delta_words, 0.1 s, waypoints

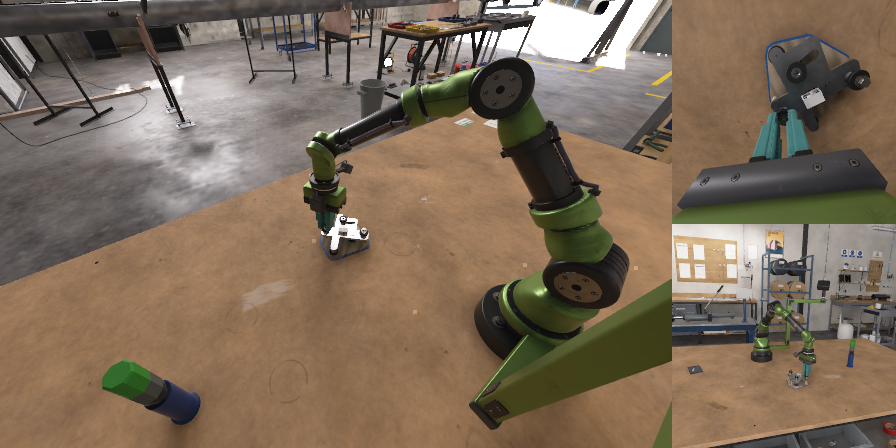R -27 480 487, -1 100 -1, 89 0 -46, 14. Camera 550, 0 70 71, 100 0 0

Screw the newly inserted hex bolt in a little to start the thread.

R down 1 cw 8 close 5
